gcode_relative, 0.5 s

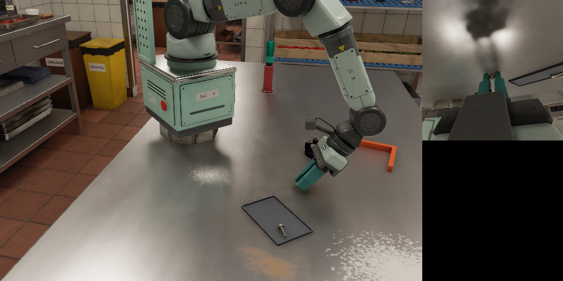R 83 -451 780, -47 33 -82, -57 -82 0, 13. Camera -540 -1012 1318, 47 76 -46, 85 -53 0

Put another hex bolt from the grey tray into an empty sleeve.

G91 G1 X9.5 Y4.3 Z42.0 A-1.6 B-2.2 C1.6 S0.4
